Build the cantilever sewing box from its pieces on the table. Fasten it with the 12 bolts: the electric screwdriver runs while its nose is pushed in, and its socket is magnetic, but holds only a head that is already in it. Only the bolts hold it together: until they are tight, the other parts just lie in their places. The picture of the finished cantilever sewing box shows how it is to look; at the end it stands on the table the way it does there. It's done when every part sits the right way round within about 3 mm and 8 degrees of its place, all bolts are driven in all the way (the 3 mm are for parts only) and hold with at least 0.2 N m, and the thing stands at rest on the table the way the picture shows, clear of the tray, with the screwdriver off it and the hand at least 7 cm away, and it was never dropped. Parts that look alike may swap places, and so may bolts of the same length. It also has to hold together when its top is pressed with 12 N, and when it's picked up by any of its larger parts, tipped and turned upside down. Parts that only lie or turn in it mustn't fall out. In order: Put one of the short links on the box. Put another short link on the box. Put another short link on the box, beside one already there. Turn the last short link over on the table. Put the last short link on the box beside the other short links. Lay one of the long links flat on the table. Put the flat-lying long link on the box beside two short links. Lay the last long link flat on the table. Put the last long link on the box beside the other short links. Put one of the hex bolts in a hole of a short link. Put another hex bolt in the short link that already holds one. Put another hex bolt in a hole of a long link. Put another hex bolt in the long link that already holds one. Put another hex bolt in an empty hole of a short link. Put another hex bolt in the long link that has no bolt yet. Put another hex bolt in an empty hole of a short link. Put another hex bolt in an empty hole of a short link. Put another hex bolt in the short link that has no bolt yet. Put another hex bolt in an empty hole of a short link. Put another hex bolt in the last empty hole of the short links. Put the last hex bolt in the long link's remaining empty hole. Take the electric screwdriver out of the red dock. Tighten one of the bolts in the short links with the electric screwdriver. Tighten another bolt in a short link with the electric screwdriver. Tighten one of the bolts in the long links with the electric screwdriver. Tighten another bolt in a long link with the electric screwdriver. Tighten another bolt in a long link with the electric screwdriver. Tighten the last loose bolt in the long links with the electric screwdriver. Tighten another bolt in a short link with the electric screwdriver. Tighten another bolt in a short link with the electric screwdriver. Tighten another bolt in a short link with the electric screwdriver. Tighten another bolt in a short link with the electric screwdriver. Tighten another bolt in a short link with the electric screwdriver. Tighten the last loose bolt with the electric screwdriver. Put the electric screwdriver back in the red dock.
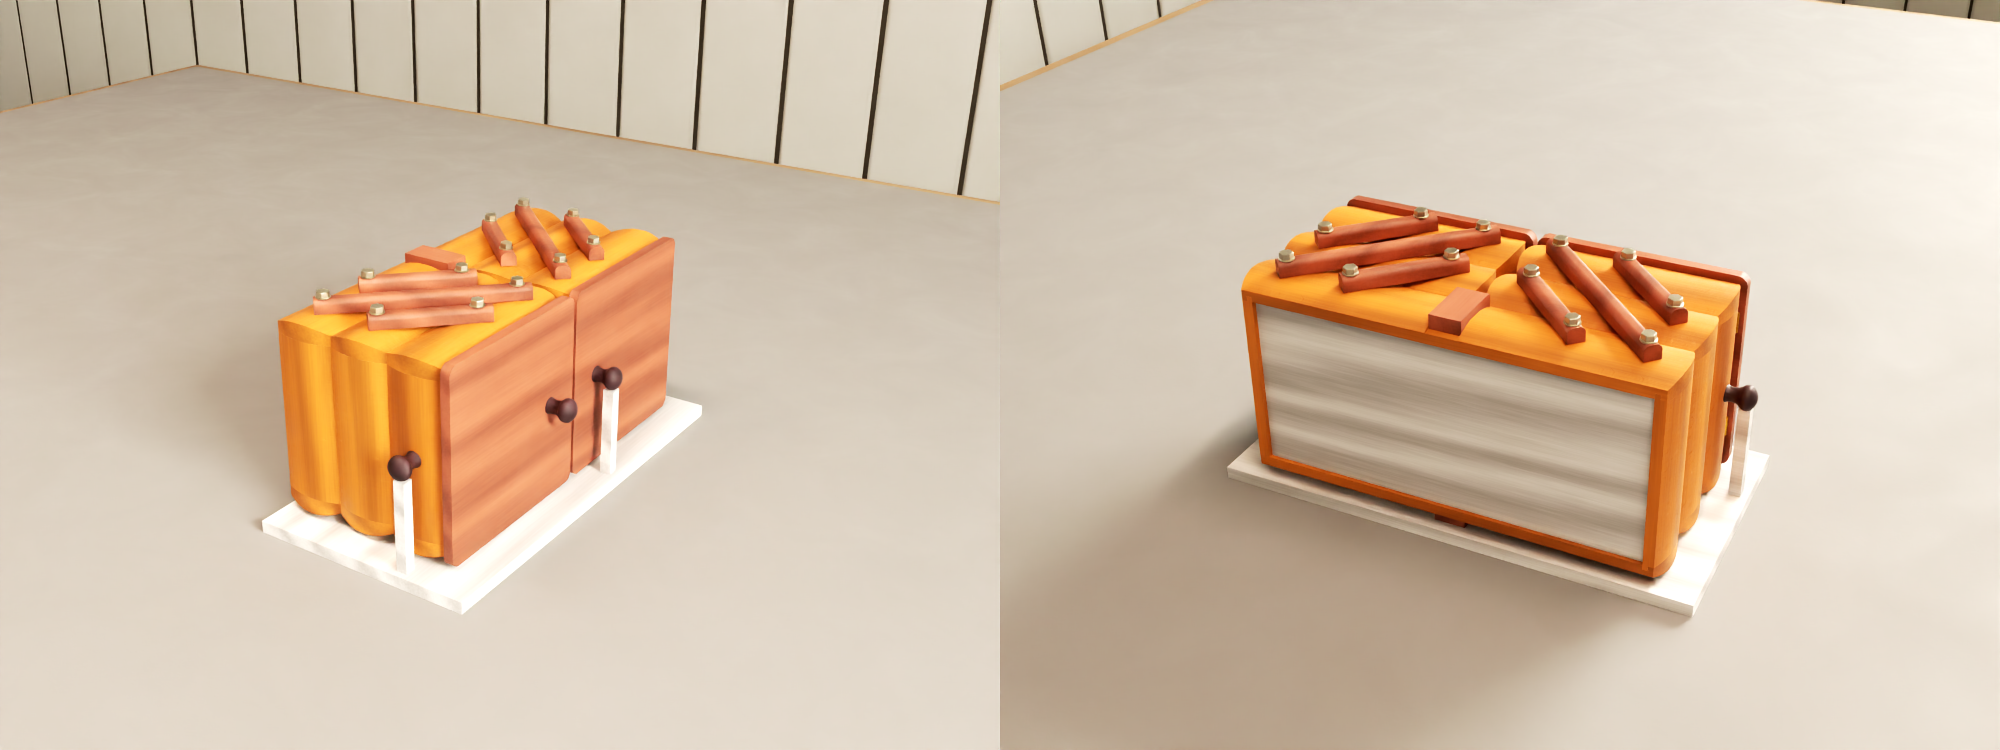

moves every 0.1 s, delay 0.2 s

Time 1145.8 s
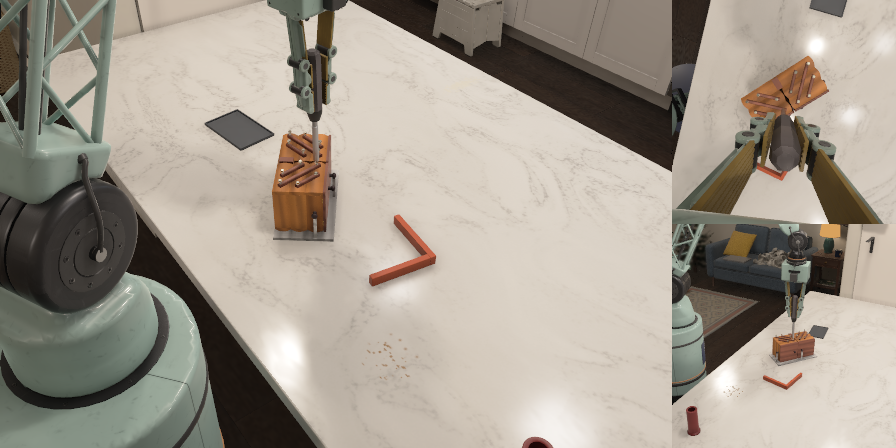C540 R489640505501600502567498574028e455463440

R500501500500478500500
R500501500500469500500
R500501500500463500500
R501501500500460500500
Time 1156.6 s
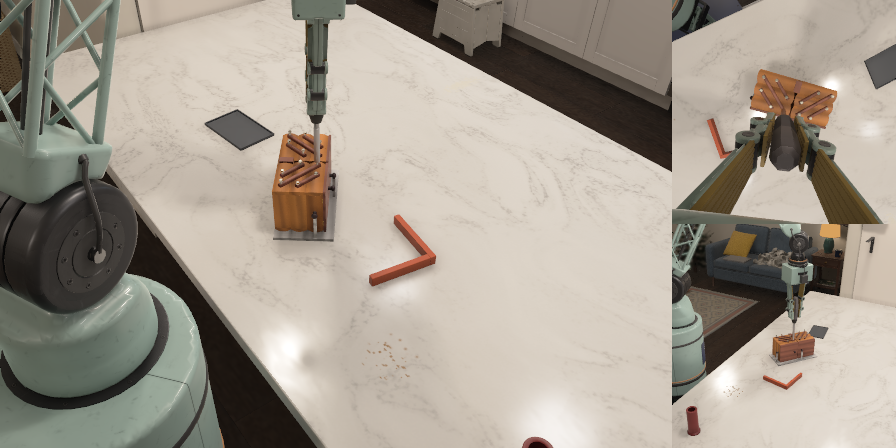C540 R490641505498600502499498600028e458464441

R499501500500536500500
R500501500500528500500
R500501500500519500500
hold
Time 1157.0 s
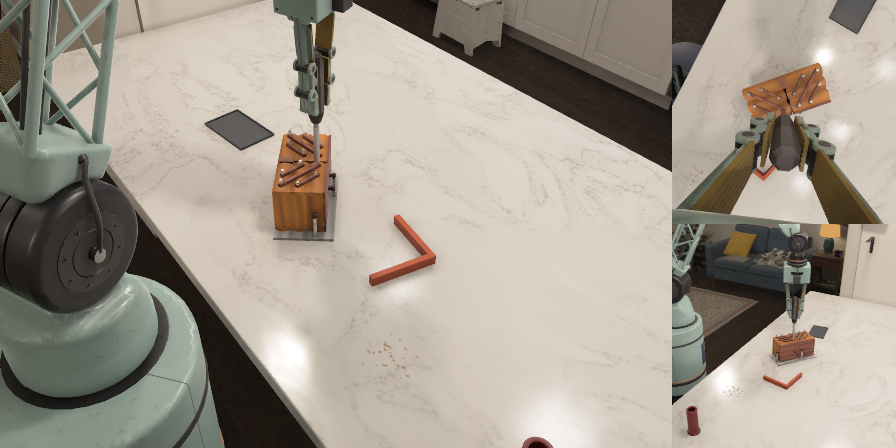C540 R489641505499600503559498581028e457463440

hold
hold
hold
hold
hold
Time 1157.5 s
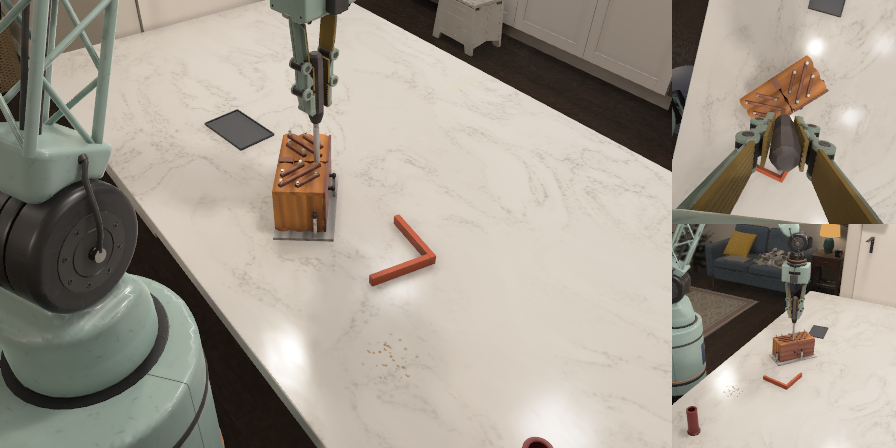C540 R489641505500600503568498573028e457463440

hold
hold
hold
hold
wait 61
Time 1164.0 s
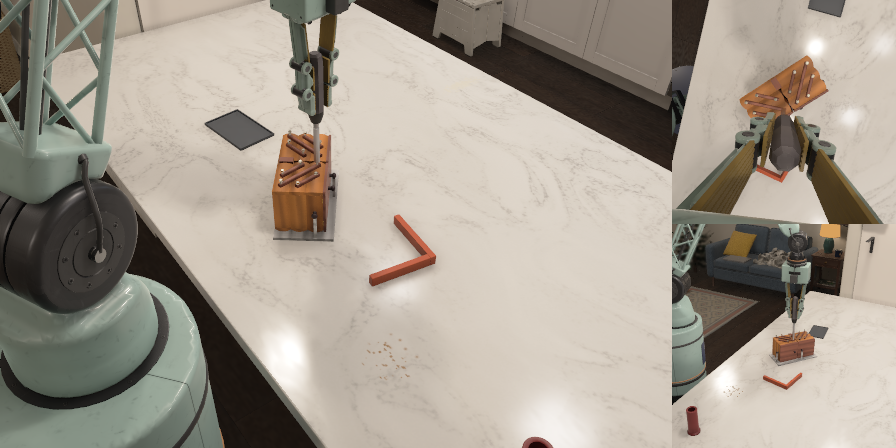C540 R489641505500600503568498573028e457463440

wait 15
R500501500500500500500
hold
hold
hold
R500500500
hold
hold
hold
hold
hold
hold
hold
hold
hold
hold
hold
hold
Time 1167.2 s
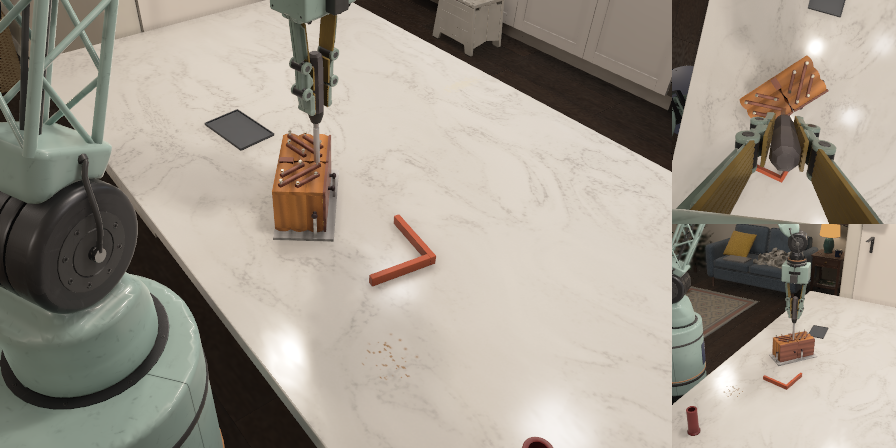C540 R489641505500600503568498573028e457463440

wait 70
R500501500
hold
R500502500
R500503500
R500504500
R500504500
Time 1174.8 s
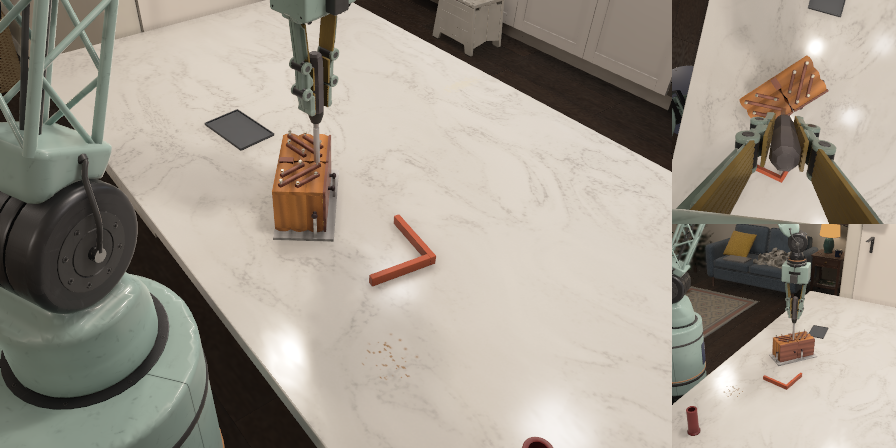C540 R489641505500600503568498573028e457463440

R500504500
hold
R500504500
hold
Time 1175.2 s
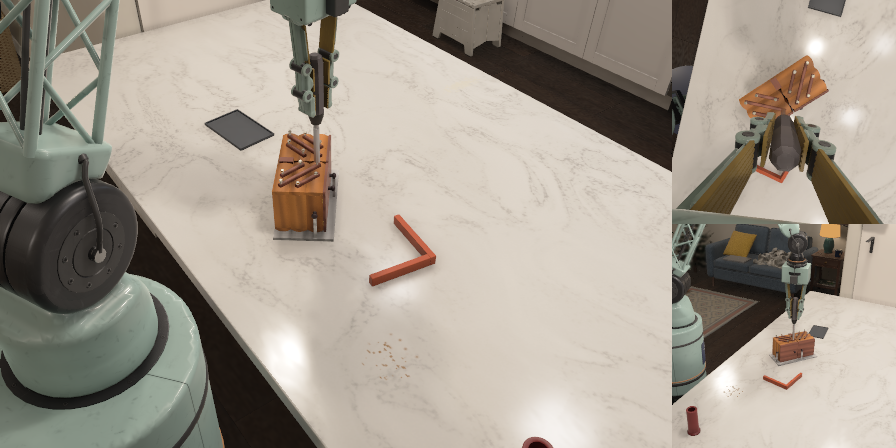C540 R489642505500600503568498573028e457463441

R500504500
hold
hold
hold
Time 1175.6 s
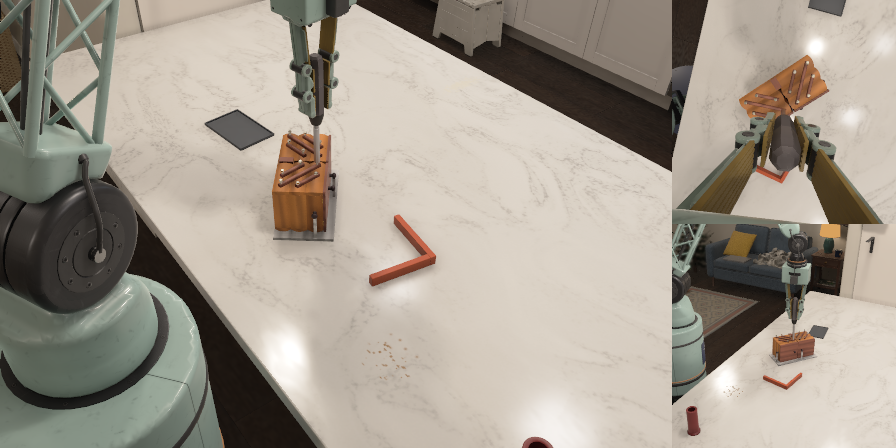C540 R489642505500600502568498573028e457464441

hold
hold
hold
hold
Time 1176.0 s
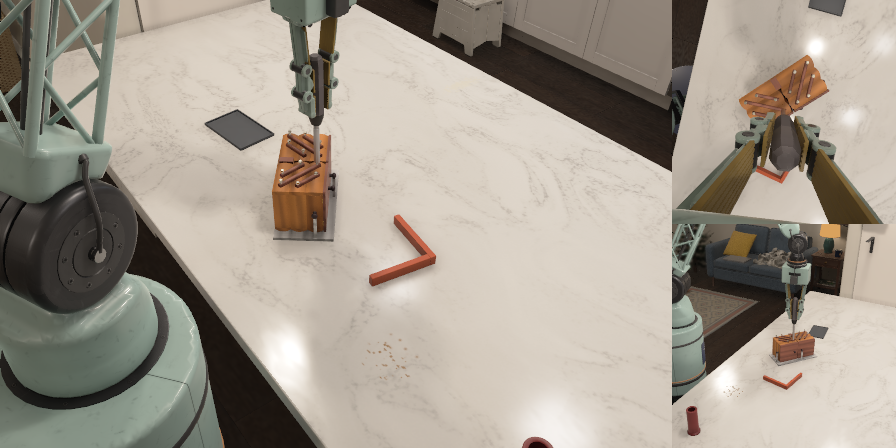C540 R489642505500600502568498573028e457464441

hold
hold
hold
hold
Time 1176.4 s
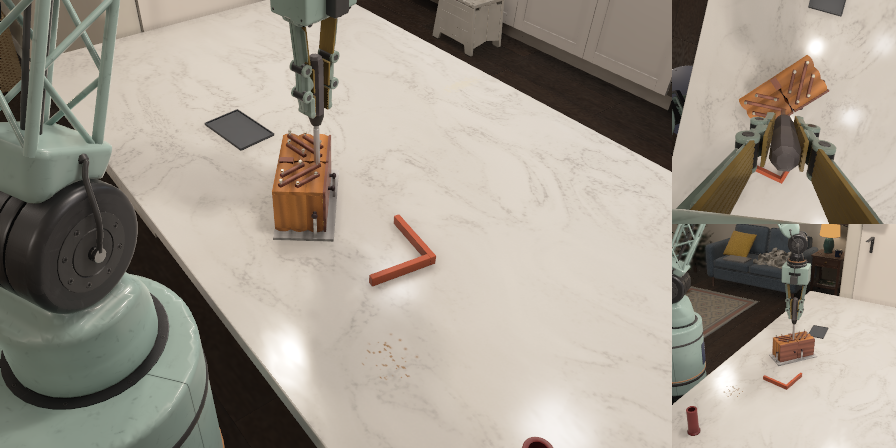C540 R489642505500600503568498573028e457464441

hold
hold
hold
hold
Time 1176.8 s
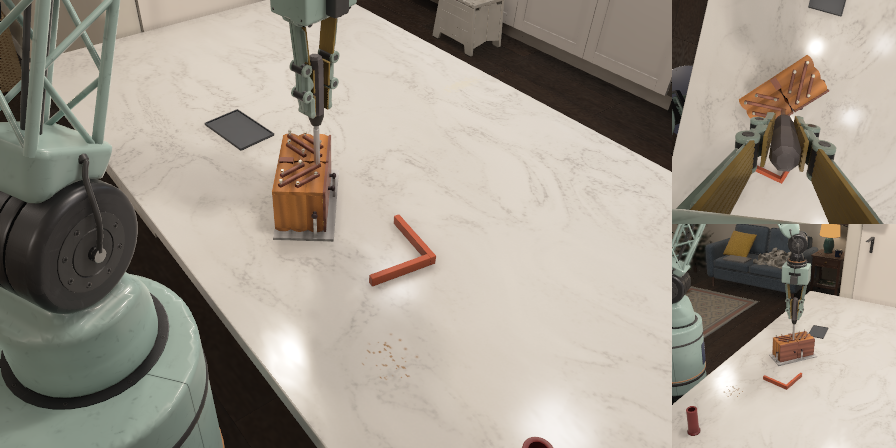C540 R489642505500600502568498573028e457464441

hold
hold
hold
hold
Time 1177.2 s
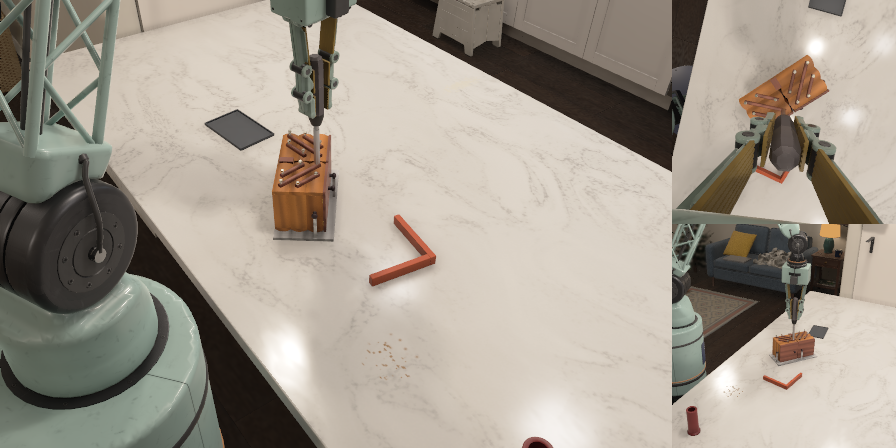C540 R489642505500600502568498573028e457464441

hold
hold
hold
hold
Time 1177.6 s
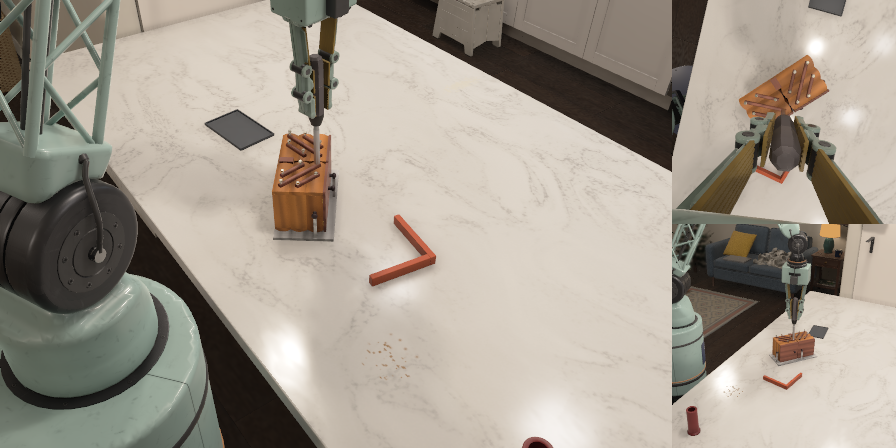C540 R489642505500600502568498573028e457464441

hold
hold
hold
hold
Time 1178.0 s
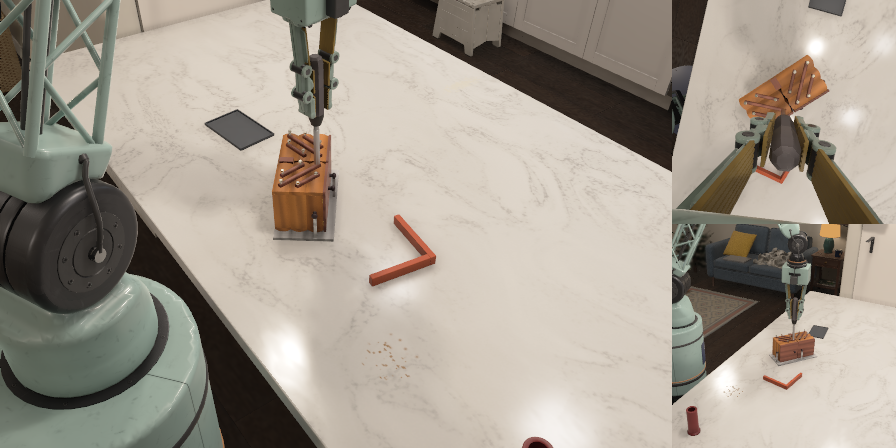C540 R489642505500600502568498573028e457464441

hold
hold
hold
hold
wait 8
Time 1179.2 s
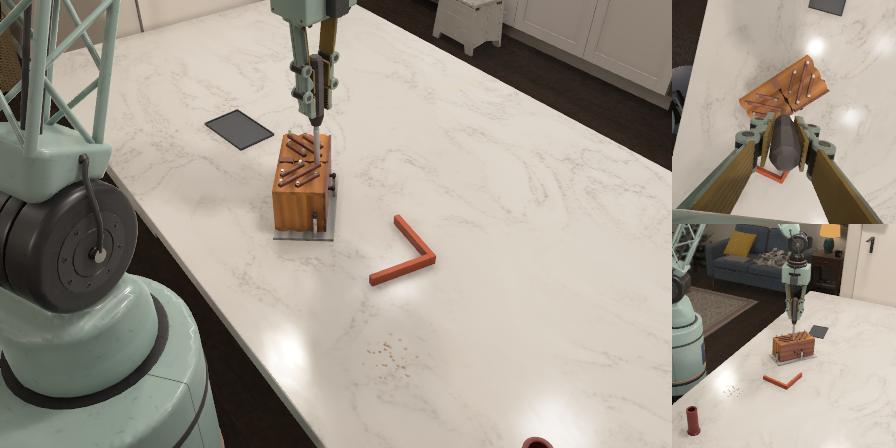C540 R489642505500600502568498573028e457464441

hold
hold
hold
hold
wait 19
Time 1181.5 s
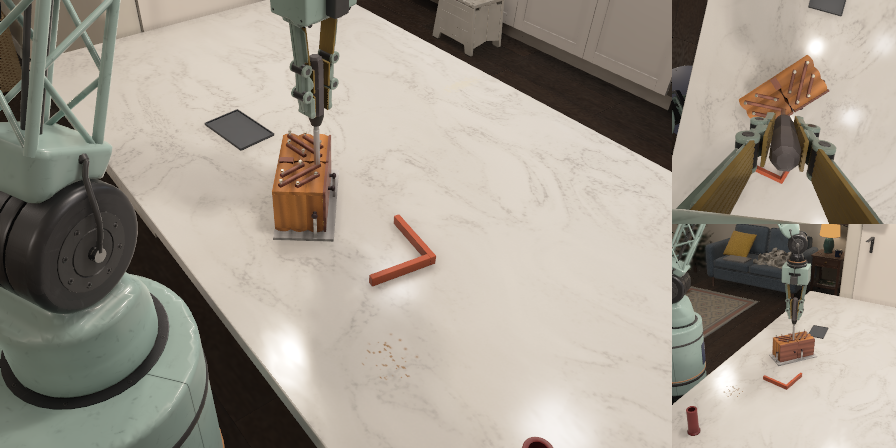C540 R489642505500600502568498573028e457464441

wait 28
R500503499
hold
R500503500
R499503500
hold
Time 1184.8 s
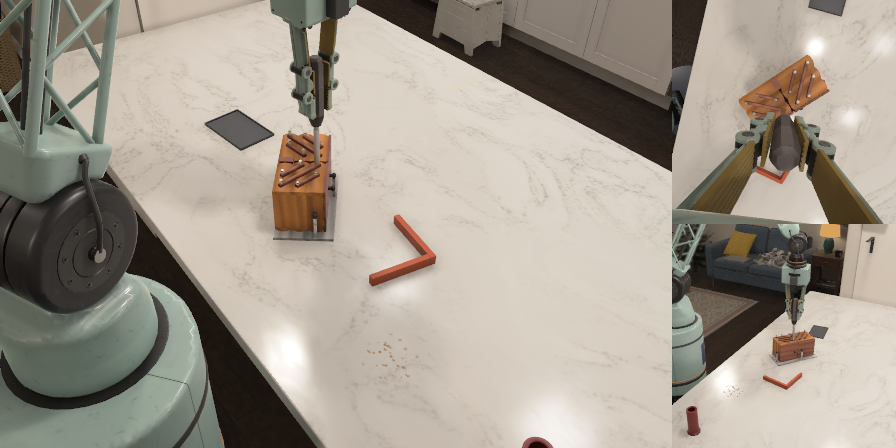C540 R489642505499600503568498573028e457464441

R499503499
R500503499
hold
R500503500
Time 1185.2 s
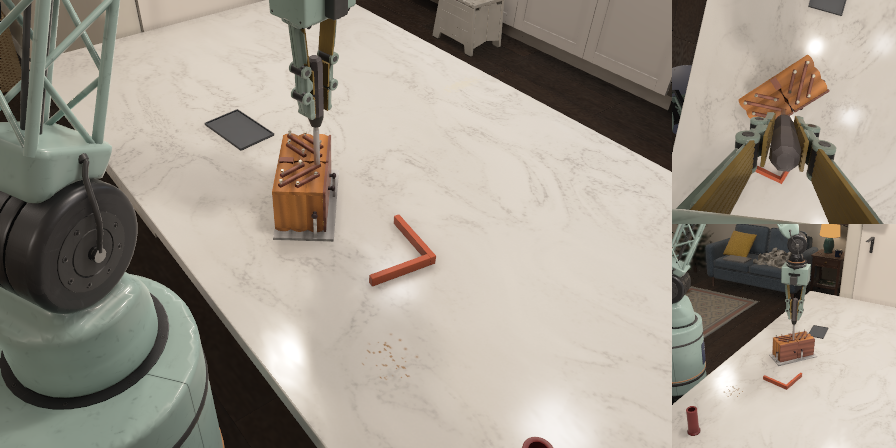C540 R489643504500600503568498573028e457464441

R500504500
hold
R500503500
hold
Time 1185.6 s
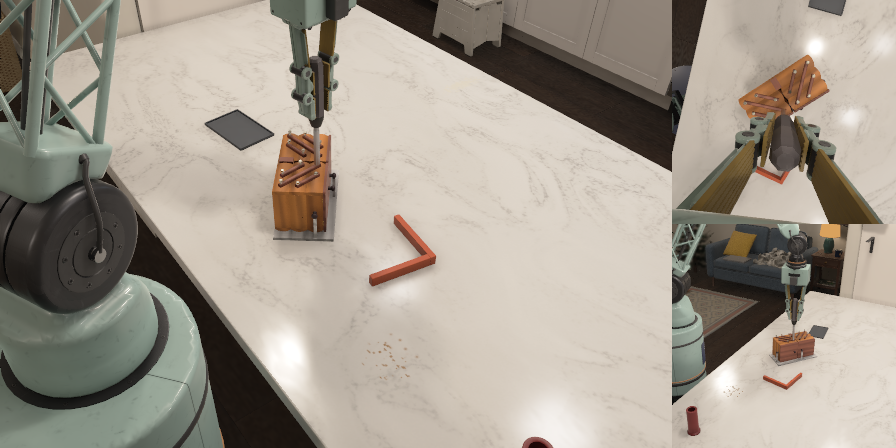C540 R489643505500600503568498573028e457464442

R500503500500501500500
hold
hold
hold
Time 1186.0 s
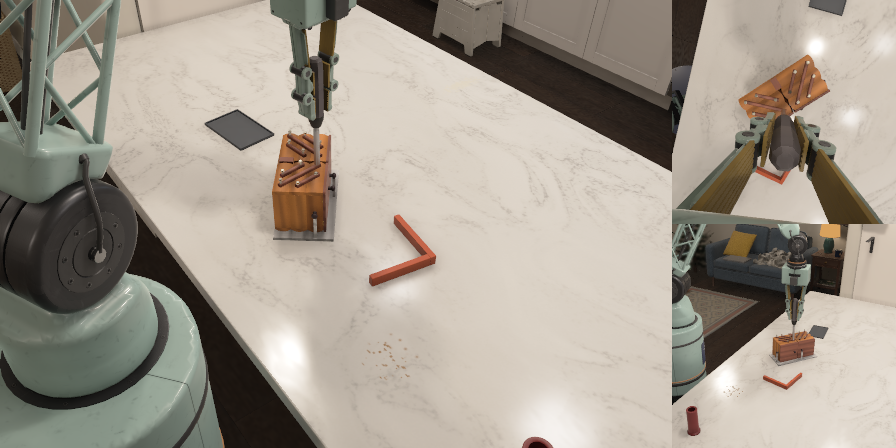C540 R489643505500600502568498573028e458464442

hold
hold
hold
hold
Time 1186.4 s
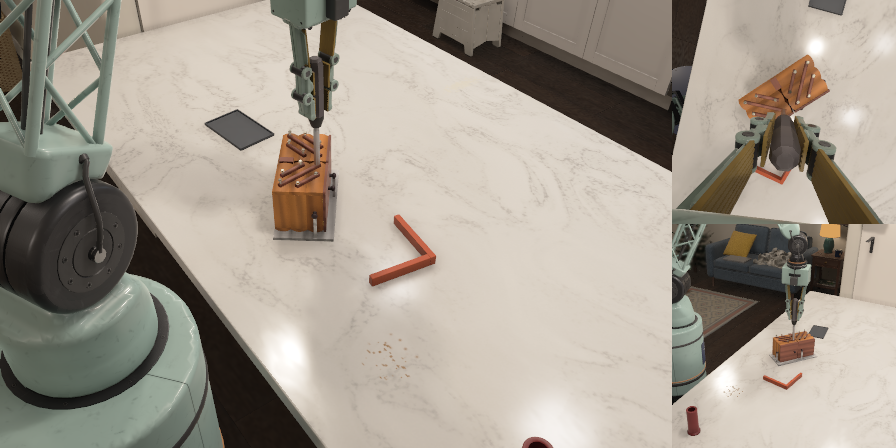C540 R489643505500600502568499573028e458464442

hold
hold
hold
hold
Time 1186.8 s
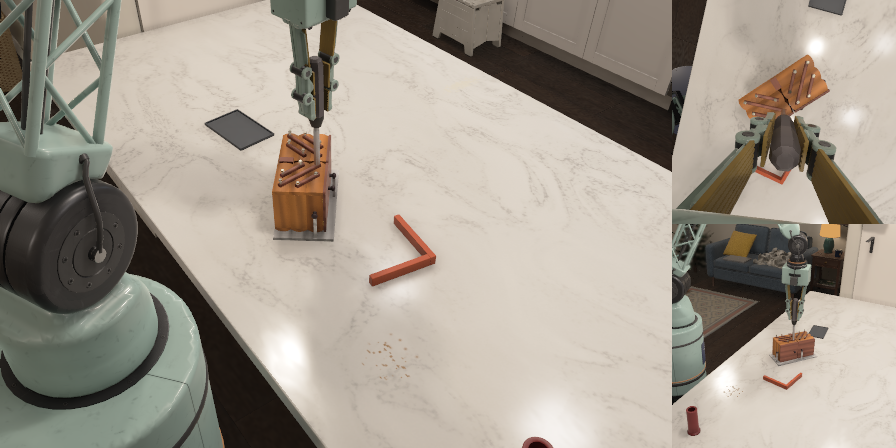C540 R489643505500600502568499573028e458464442

hold
hold
hold
hold
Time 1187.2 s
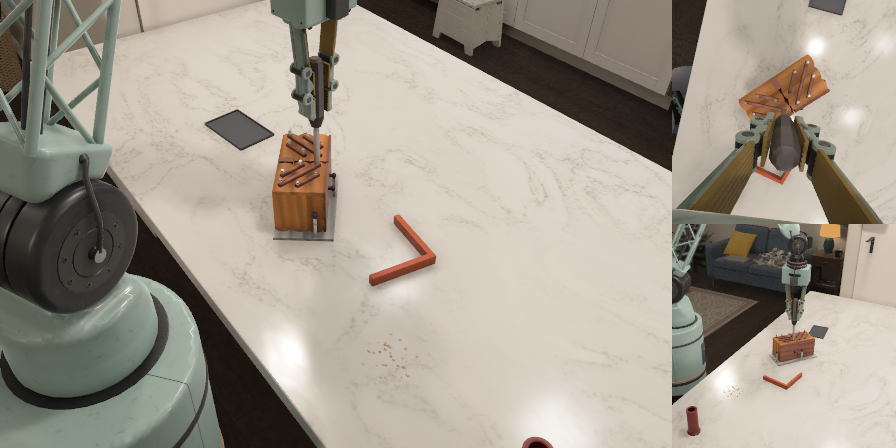C540 R489643505500600502568499573028e458464442

hold
hold
hold
hold
hold
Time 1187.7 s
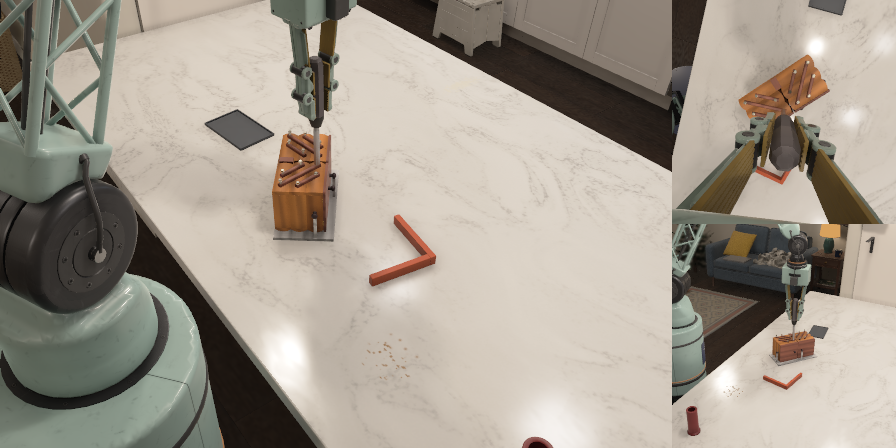C540 R489643505500600502568499573028e458464442

hold
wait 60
R499501499500499500500
R500500499500498500500
R500499499500497500500
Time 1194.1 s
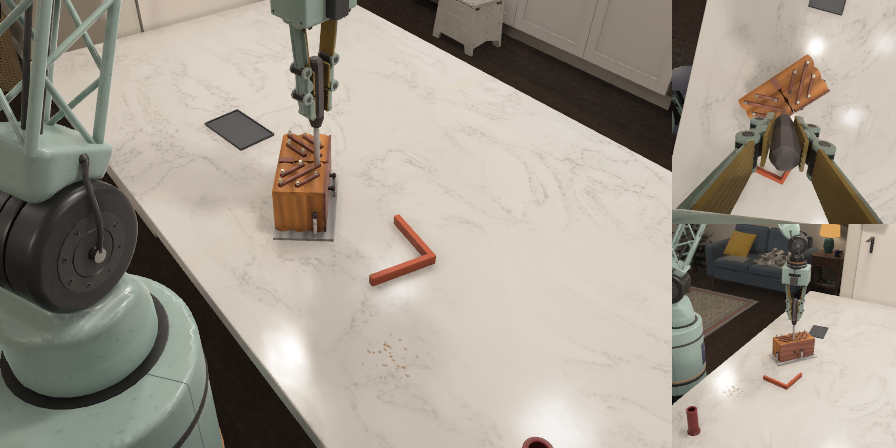C540 R489643505500600502568499573028e458464442

R500499499500497500500
R499499500
R499499500
R500497500
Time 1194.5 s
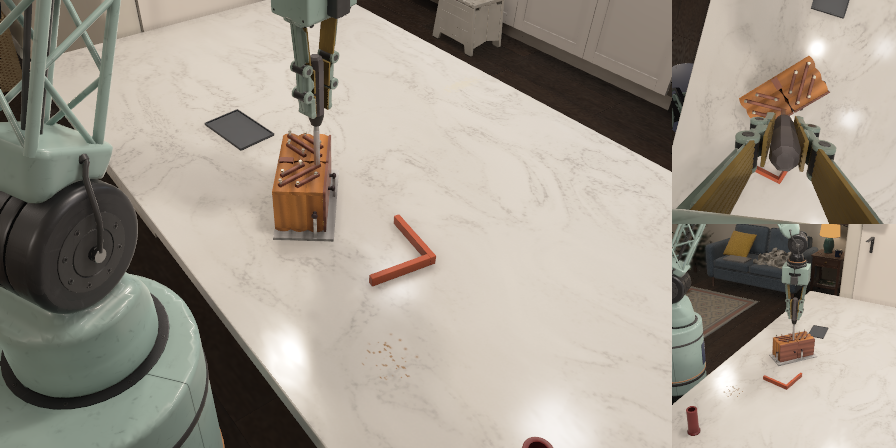C540 R489642505499600503565498576028e457464441

R500496500
R500495500
R500496500
hold
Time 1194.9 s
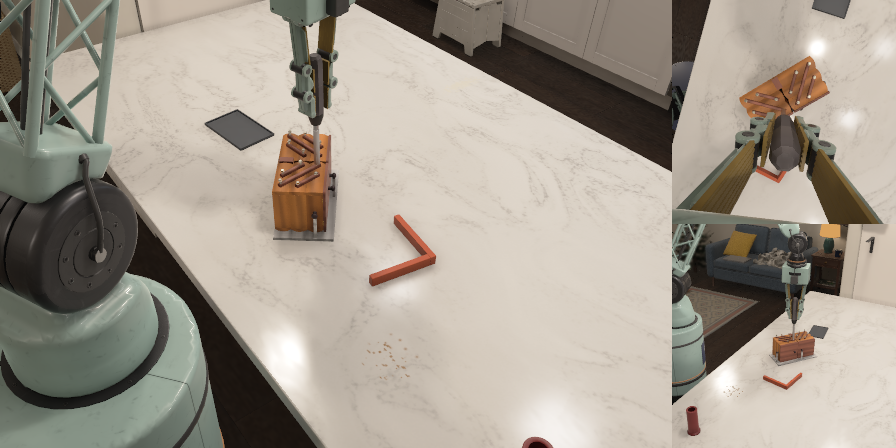C540 R489641505500600502565498576028e457463440

hold
hold
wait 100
R499497499
R498495498
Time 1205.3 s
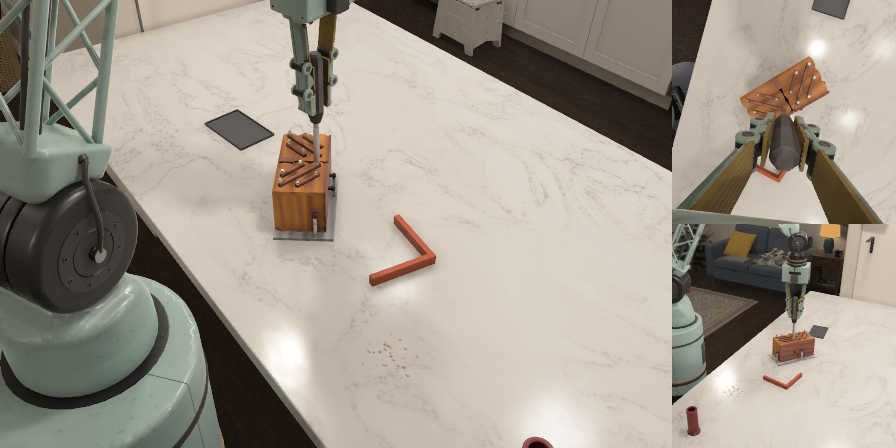C540 R489641505500600502565498576028e457463440

R492495492
R486497486
R481498482
R480498482
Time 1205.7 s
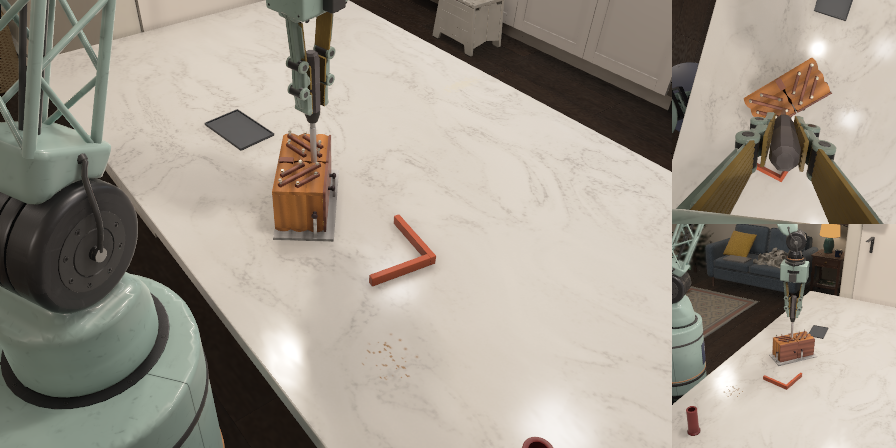C540 R487640502500600502565498576028e455462439

R479499482
R479499482
R482500484
R486499487
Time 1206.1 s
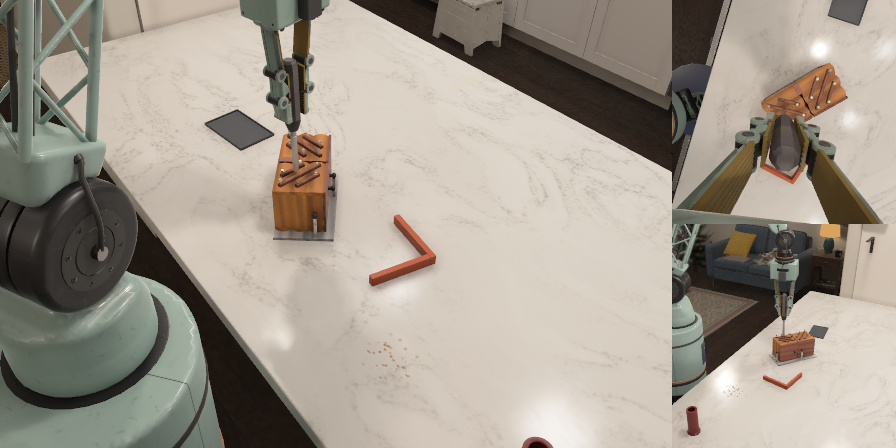C540 R477639494501600503565497576028e449458431

R491499491
R496500496
R499501499
R500501500
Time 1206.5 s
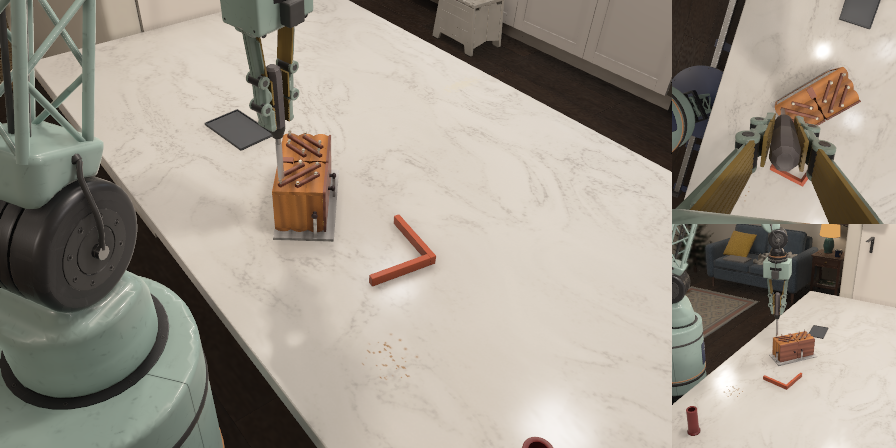C540 R473639490500600503565497576028e447457429

R500501499
R500501500
R500501500500492500500
R500501500500482500500
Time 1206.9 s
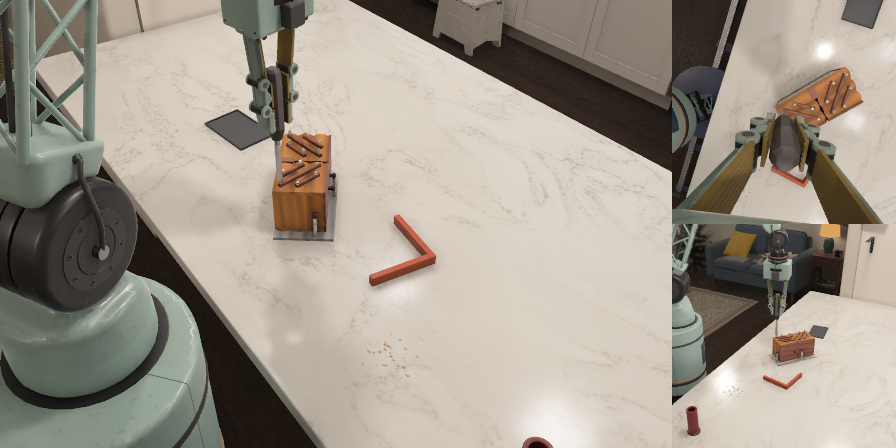C540 R473640490500600503565498576028e447458430

R500501499500472500500
R500502499500465500500
R500502500500461500500
R500502500500460500500
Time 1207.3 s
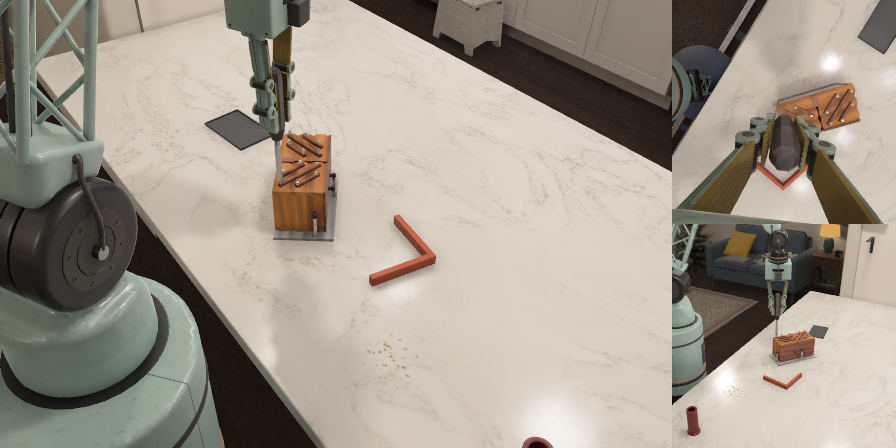C540 R473640490499600503539498592028e447458430

R500502500500459500500
R500501500500458500500
R500501500500462500500
R500502500500470499500
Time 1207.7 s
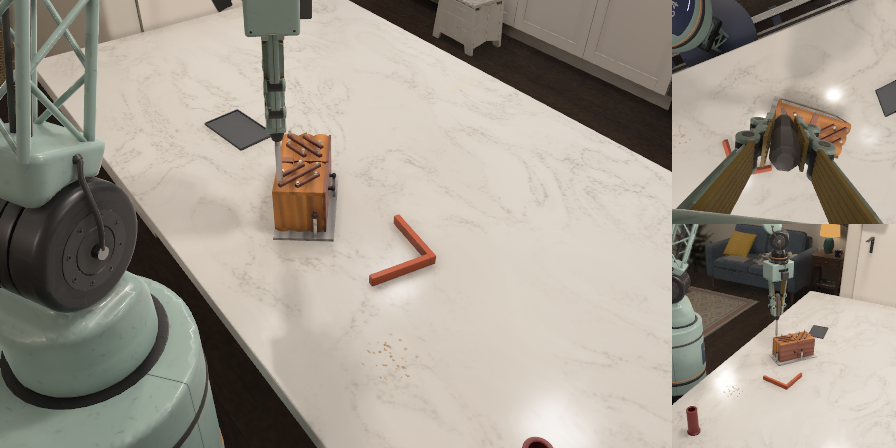C540 R473640490498600502480498598028e448458431

R500502499500480499500
R500501500499490500500
hold
hold
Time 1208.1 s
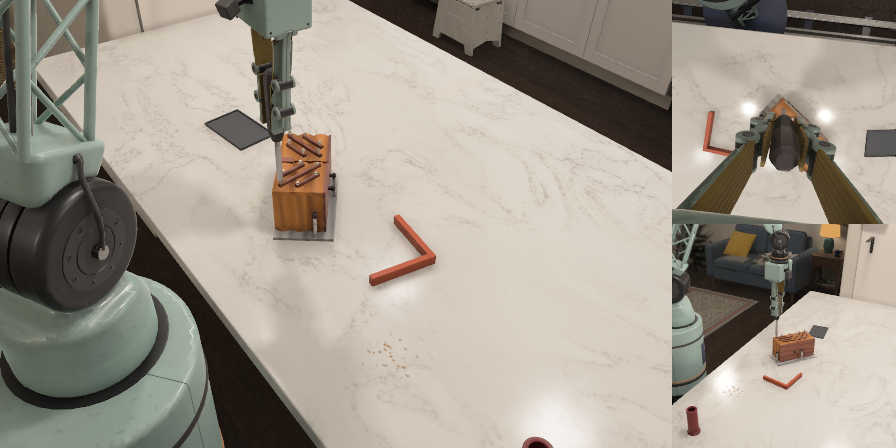C540 R473640490498600501444498583028e448458431

hold
R500501500500500500500
hold
hold
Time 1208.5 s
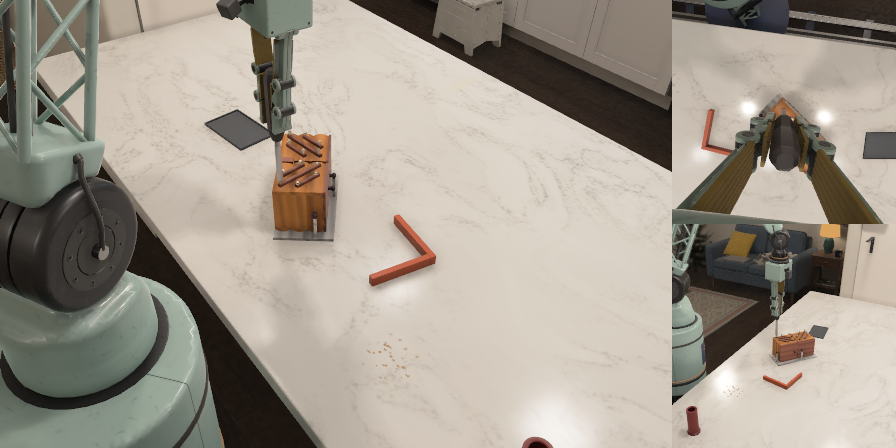C540 R473640490498600501444498583028e448458431

hold
hold
hold
hold
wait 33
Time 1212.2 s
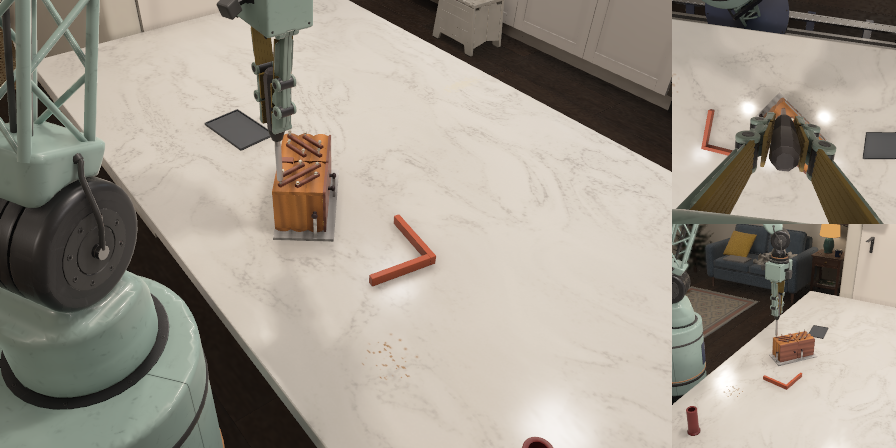C540 R473640490498600501444498583028e448458431

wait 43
R500501500500504500500
R500500500500512500500
R500500500500522500500
R501501500500533500500
R501501501500540500500
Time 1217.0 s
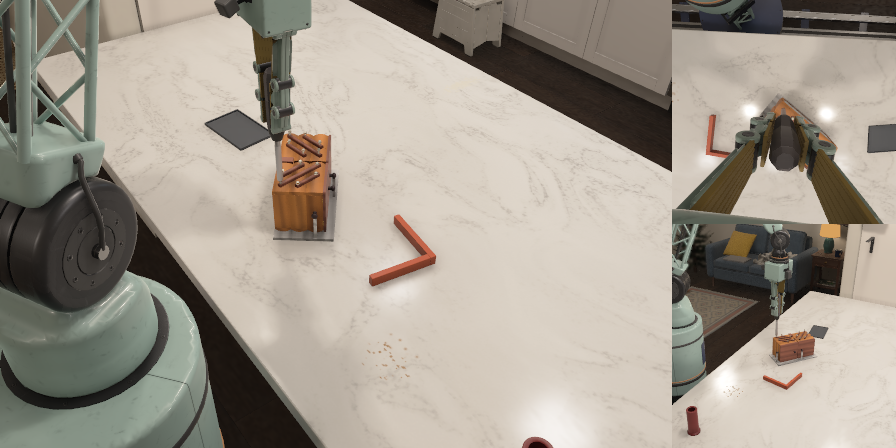C540 R473640490498600501459498591028e448458431

R501502501500542500500
R500502502500541500500
R500500502500541499500
R500500501500539499500
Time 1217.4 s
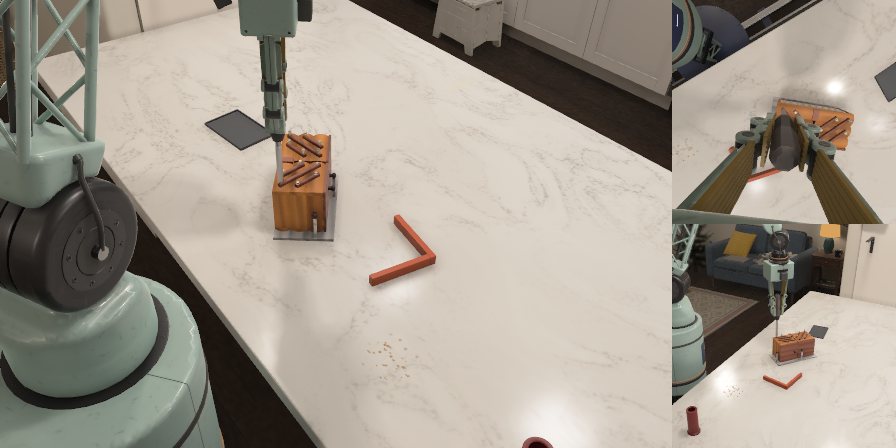C540 R474641490498600502518498598028e448458431

R500500500501533499500
R501500500501524500500
R501500500501514500500
hold
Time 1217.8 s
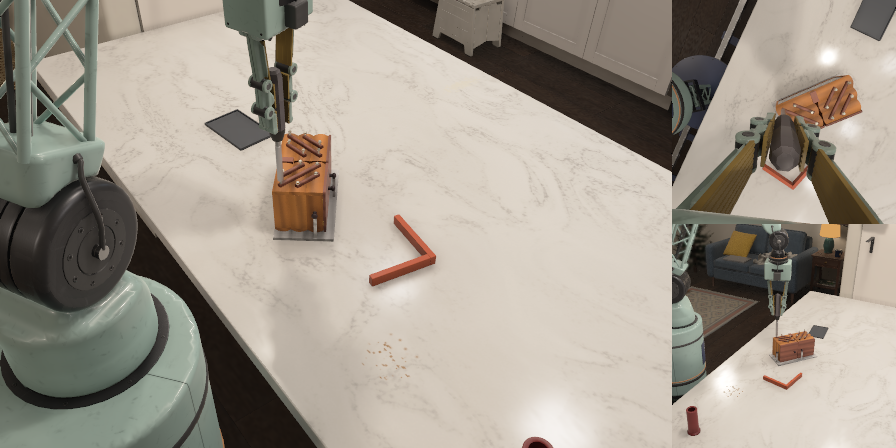C540 R473641490499600503562498578028e448458430

hold
hold
hold
R500500500
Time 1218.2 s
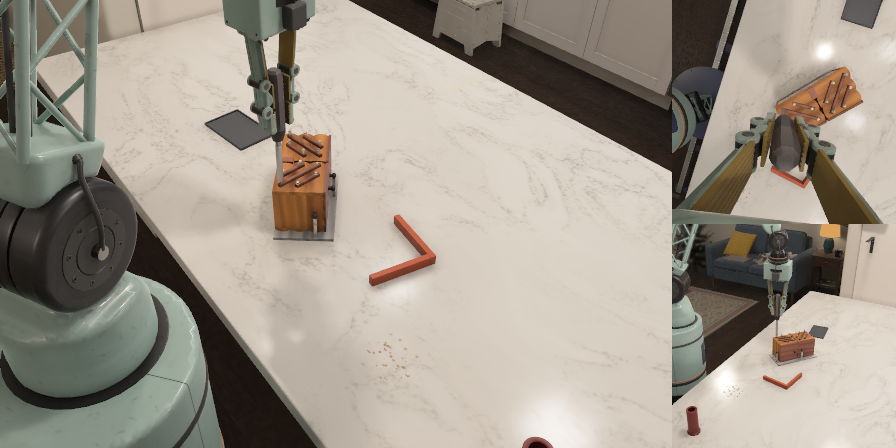C540 R473641490499600503565499576028e448458430

hold
hold
hold
hold
hold
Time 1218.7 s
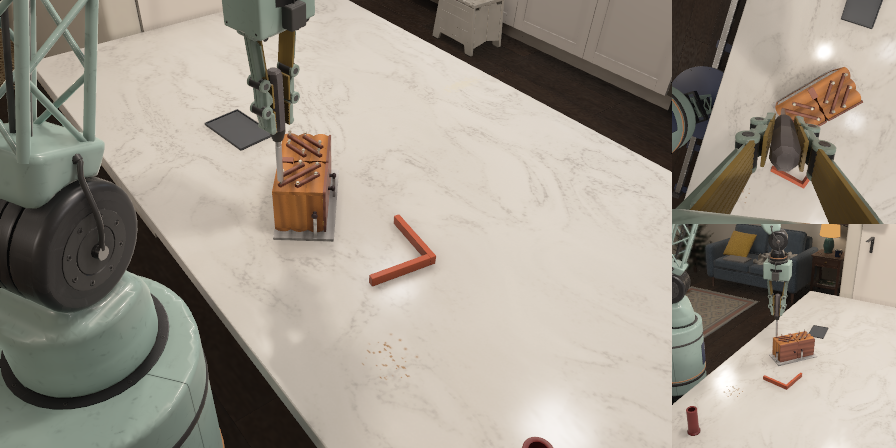C540 R473641490499600503565498576028e448458430

hold
hold
hold
hold
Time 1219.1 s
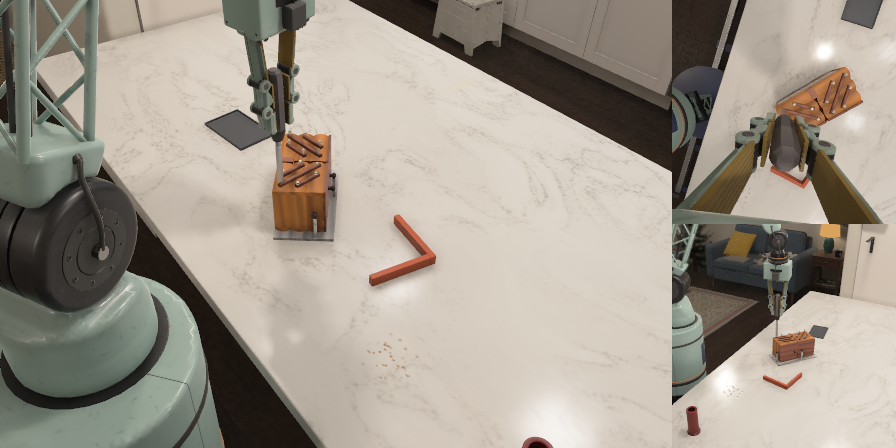C540 R473641490499600503565498576028e448458430

hold
hold
hold
hold
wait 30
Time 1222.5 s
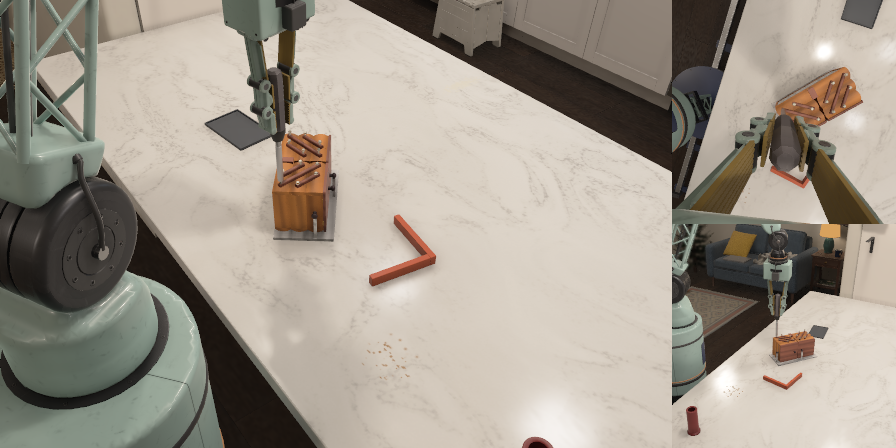C540 R473641490499600503565498576028e448458430

hold
hold
hold
hold
